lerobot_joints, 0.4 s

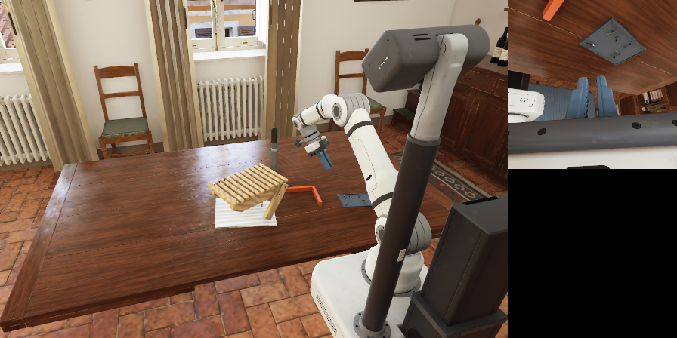R joints -1 49 73 -21 91 -30, 609 -69 159, -50 -38 -78, 60 -80 0, 10. Torso joints 455. Base. Camera -505 575 874, 83 -23 -50, -27 -96 0
{"j1.pos": -1.3, "j2.pos": 49.2, "j3.pos": 72.9, "j4.pos": -21.4, "j5.pos": 91.1, "j6.pos": -29.7, "grip.pos": 9, "t1.pos": 455.0, "forward.pos": 0.0, "left.pos": 0.0, "turn_left.pos": 0.0}

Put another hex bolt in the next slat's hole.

{"j1.pos": 2.2, "j2.pos": 57.4, "j3.pos": 74.8, "j4.pos": -30.9, "j5.pos": 89.8, "j6.pos": -29.6, "grip.pos": 9, "t1.pos": 455.0, "forward.pos": 0.0, "left.pos": 0.0, "turn_left.pos": 0.0}
